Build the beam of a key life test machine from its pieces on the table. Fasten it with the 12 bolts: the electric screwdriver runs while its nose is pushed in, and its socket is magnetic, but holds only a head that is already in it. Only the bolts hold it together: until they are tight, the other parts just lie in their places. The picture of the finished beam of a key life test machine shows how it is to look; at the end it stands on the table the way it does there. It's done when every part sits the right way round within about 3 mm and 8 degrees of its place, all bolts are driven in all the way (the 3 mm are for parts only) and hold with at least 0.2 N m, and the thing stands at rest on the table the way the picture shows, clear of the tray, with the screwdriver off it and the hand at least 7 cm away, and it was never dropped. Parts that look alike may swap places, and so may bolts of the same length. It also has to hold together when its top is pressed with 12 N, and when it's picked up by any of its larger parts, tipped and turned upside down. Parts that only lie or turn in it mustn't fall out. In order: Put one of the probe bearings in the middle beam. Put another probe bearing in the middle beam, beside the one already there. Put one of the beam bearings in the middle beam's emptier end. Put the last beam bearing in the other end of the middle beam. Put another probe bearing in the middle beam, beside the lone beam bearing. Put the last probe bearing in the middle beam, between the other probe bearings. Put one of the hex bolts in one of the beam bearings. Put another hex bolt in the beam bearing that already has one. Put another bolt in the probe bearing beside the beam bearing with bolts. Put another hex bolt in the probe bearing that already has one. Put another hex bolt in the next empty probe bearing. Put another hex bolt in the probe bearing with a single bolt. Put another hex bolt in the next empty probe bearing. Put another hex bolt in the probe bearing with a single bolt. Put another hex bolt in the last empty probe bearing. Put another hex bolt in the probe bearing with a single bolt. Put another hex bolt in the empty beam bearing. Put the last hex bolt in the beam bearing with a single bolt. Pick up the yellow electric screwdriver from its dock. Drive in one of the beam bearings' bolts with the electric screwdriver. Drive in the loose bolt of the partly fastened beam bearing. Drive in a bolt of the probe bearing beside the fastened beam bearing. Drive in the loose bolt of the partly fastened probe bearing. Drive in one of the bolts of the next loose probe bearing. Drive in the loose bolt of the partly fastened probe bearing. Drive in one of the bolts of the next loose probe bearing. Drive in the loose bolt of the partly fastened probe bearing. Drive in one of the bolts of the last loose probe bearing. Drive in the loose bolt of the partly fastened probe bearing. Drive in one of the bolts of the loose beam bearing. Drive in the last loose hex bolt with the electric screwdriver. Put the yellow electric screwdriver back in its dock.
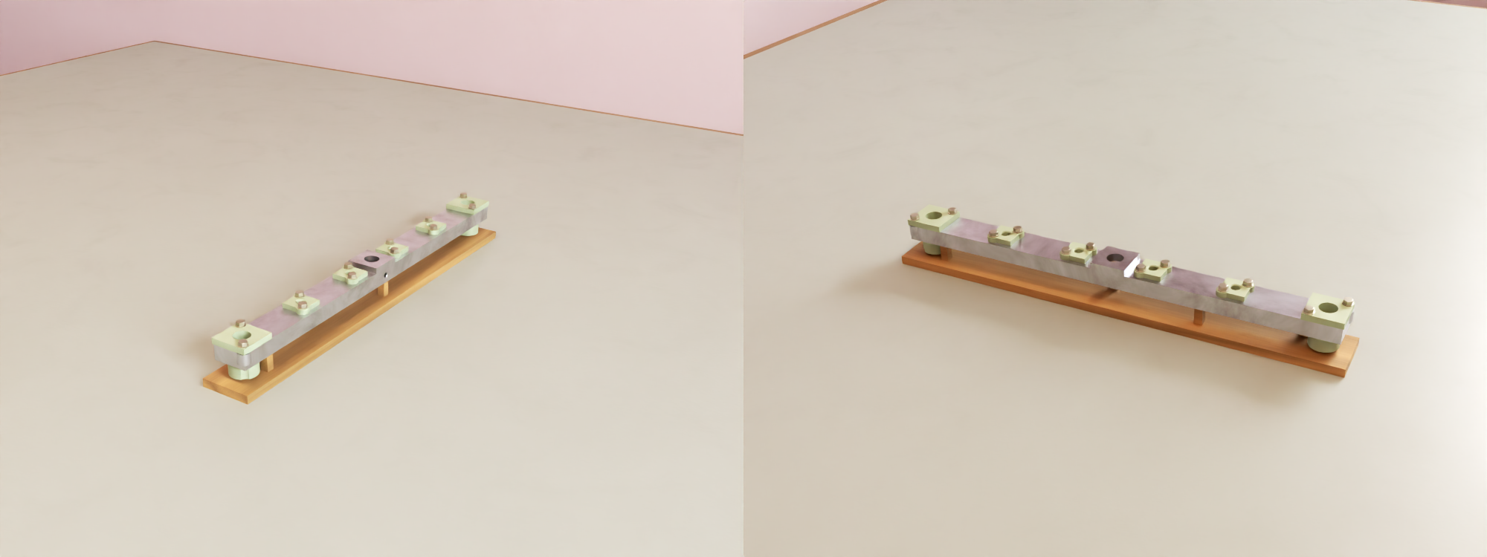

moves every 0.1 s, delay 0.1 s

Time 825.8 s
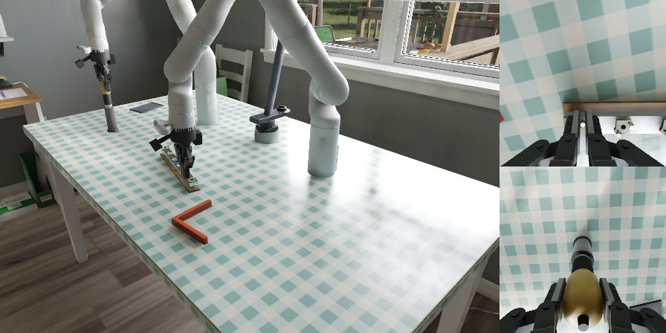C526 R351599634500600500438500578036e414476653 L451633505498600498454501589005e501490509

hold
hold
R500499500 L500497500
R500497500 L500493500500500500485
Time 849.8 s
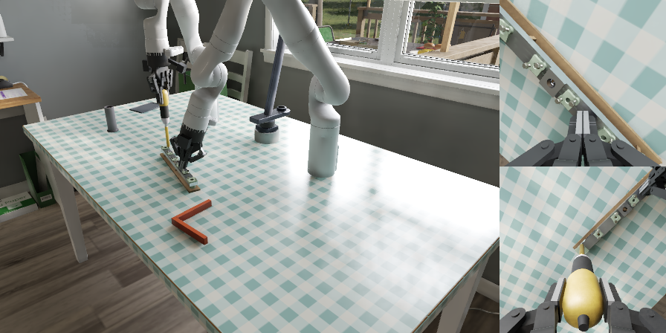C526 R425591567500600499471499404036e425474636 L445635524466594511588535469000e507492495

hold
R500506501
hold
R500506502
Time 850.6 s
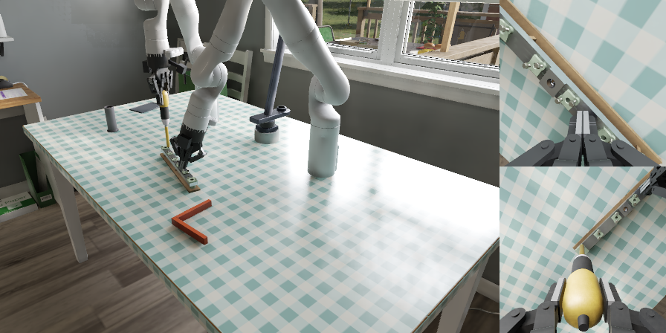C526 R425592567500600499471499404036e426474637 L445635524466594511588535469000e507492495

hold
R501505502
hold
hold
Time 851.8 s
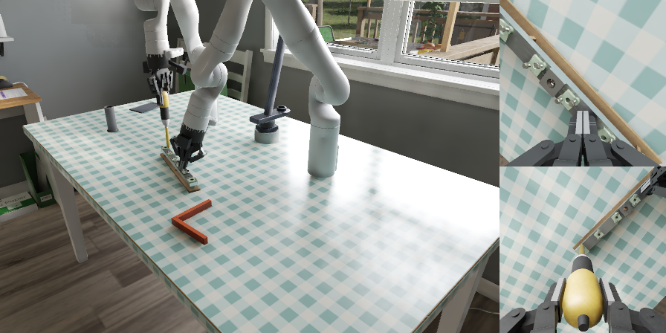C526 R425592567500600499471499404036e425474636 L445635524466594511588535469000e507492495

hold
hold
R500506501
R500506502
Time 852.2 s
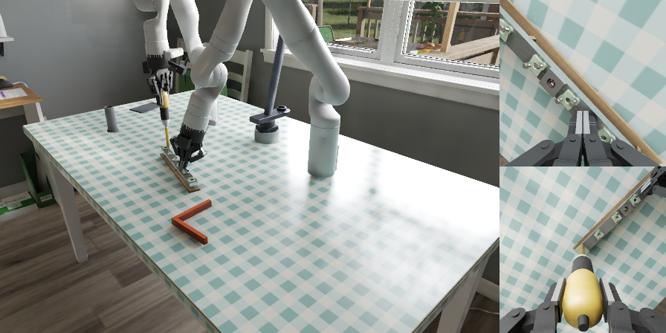C526 R425593567500600499471499404036e425474636 L445635524466594511588535469000e507492495

R500506502
hold
R500506502
hold
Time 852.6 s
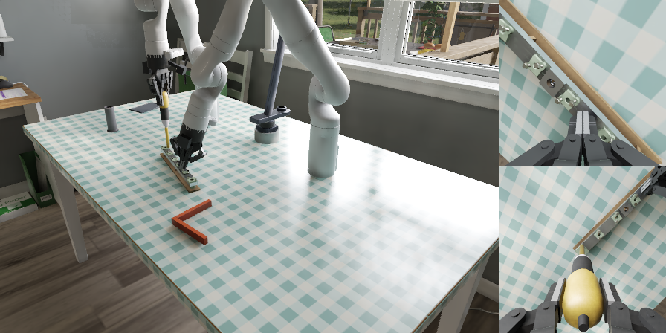C526 R425593567500600499471499404036e425474636 L445635524466594511588535469000e507492495

hold
hold
hold
R500506502
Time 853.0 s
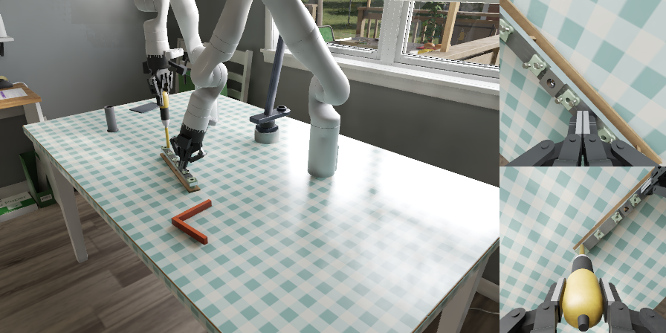C526 R425593567500600499471499404036e425474636 L445635524466594511588535469000e507492495

hold
hold
R500506502
hold
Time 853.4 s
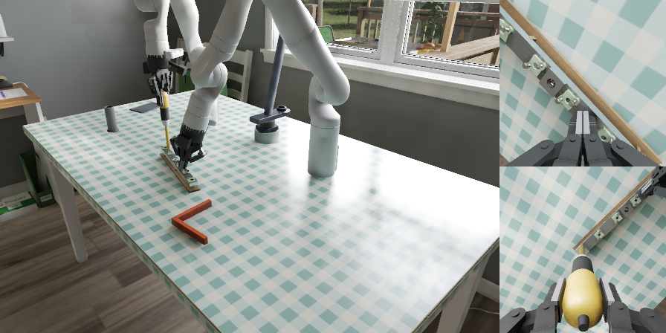C526 R425593567500600499472499404036e425474636 L445635524466594511588535469000e507492495

hold
hold
hold
hold
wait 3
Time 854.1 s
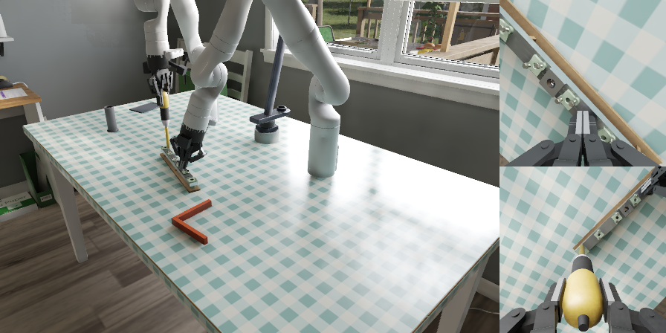C526 R425593567500600499471499404036e425474636 L445635524466594511588535469000e507492495

hold
hold
hold
hold
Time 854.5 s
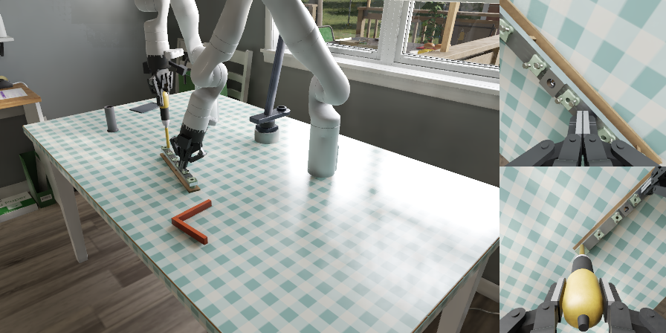C526 R425593567500600499471499404036e425474636 L445635524466594511588535469000e507492495

hold
hold
hold
hold
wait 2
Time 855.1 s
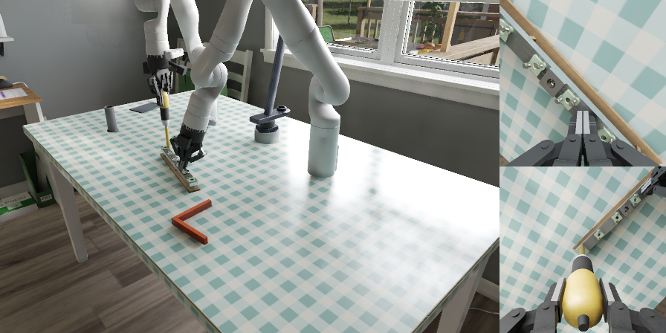C526 R425593567500600499471499404036e425474636 L445635524466594511588535469000e507492495

hold
hold
hold
hold
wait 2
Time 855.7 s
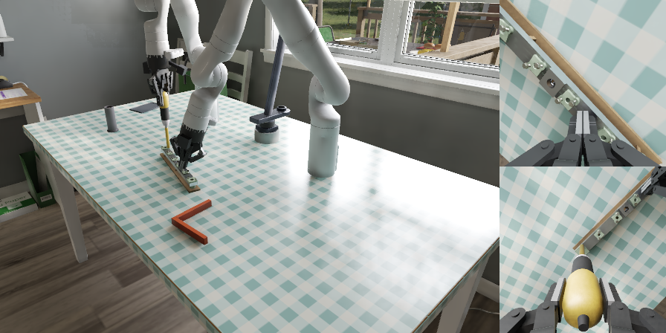C526 R425593567500600499471499404036e425474636 L445635524466594511588535469000e507492495

hold
hold
hold
hold
hold
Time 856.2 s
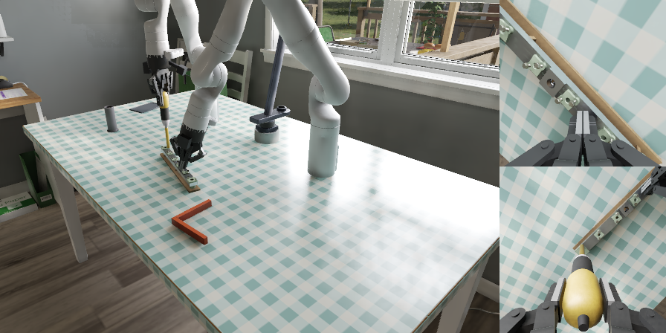C526 R425593567500600499471499404036e425474636 L445635524466594511588535469000e507492495

hold
hold
hold
hold
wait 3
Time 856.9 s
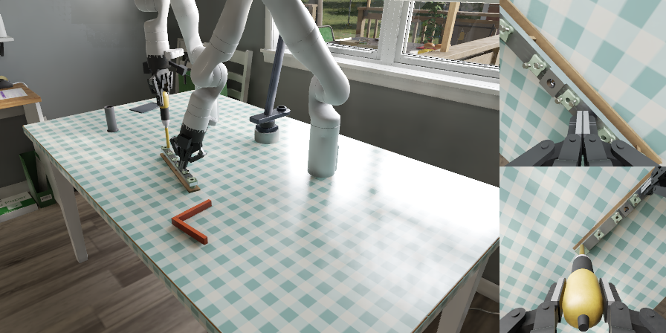C526 R425593567500600499471499404036e425474636 L445635524466594511588535469000e507492494

hold
hold
hold
R500504501
R500502501
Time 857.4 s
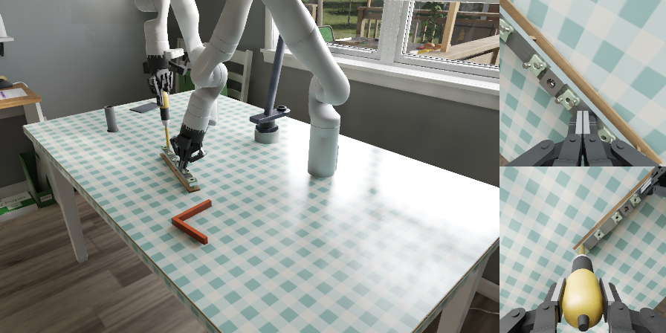C526 R425593567500600499471499404036e425474636 L445635524466594511588535469000e507492494

R500497500
R501494500
R501492500
R501490497
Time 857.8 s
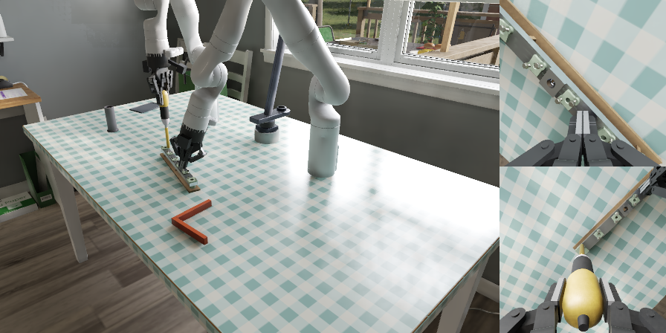C526 R425591567500600499471499404036e426474637 L445635524466594511588535469000e507492495

R501492490
R502496483
R503499479
R503501478
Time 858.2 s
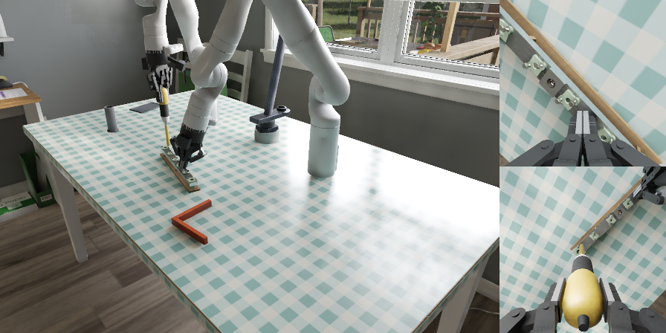C526 R426589562500600500471500404036e424476632 L445635524466594511588535469000e507492495

R502503483
R501503489
R500504495
R500504498
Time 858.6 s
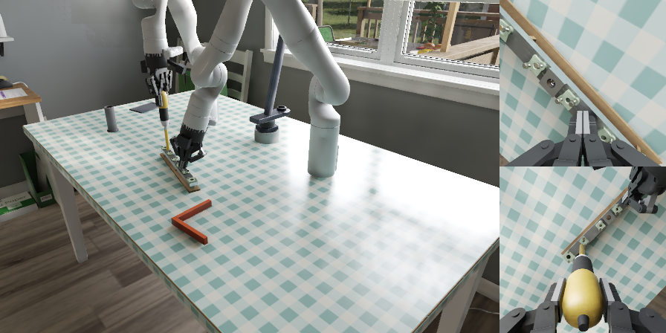C526 R427590556500600500471500404036e422478627 L445635524466594511588535469000e507492495

R500504501
R501505502
R500506501
R500507501
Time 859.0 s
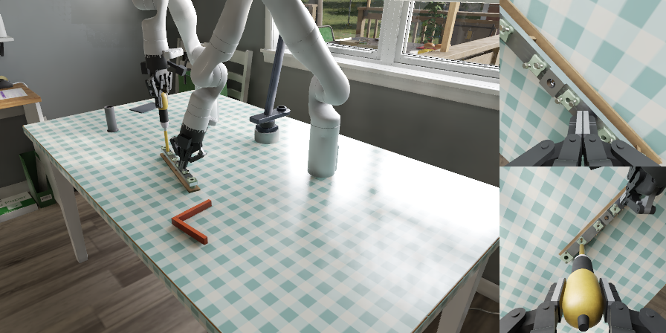C526 R427591555500600499471499404036e422478627 L445635524466594511588535469000e507492494

hold
R501506502
R501506502
R501507502
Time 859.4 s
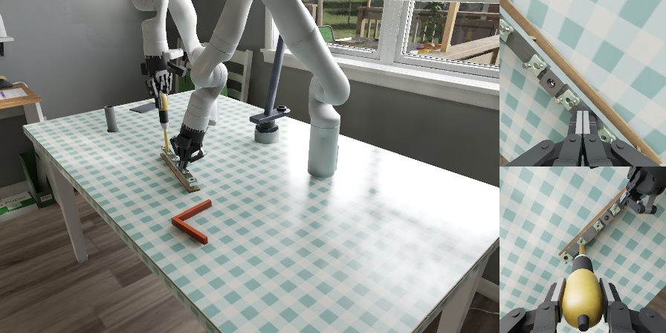C526 R427592555500600499471499404036e422478627 L445635524466594511588535469000e507492494

hold
R500507502
hold
hold
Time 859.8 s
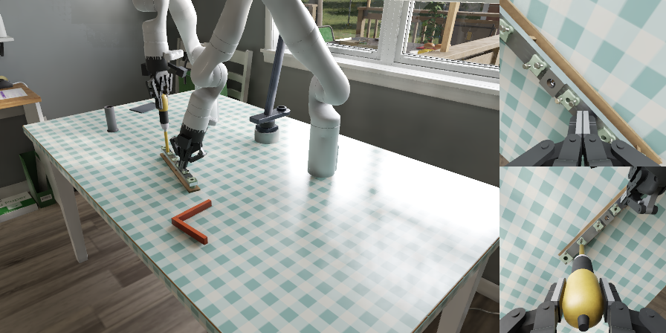C526 R427592555500600499472499404036e422478627 L445635524466594511588535469000e507492494

hold
hold
hold
hold
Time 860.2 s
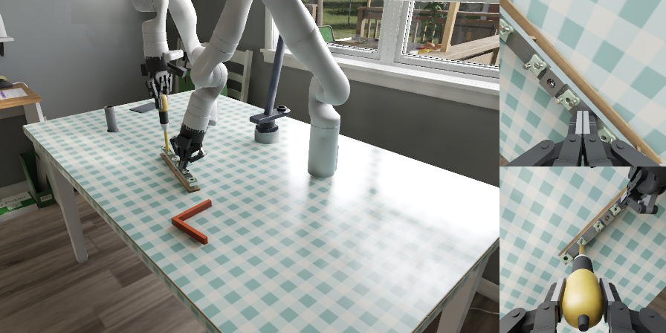C526 R427592555500600499471499404036e422478627 L445635524466594511588535469000e507492494

hold
hold
hold
R500506502
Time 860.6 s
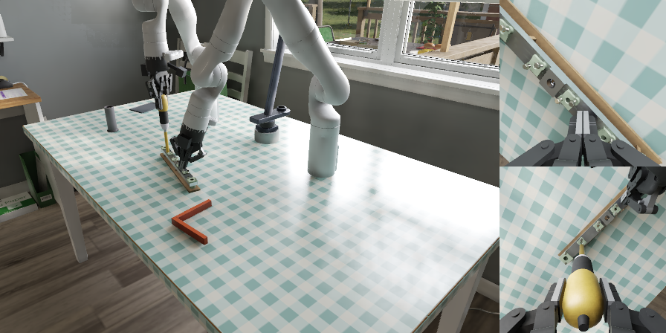C526 R427592555500600499471499404036e422478627 L445635524466594511588535469000e507492494

hold
R500506502
R500506502
hold
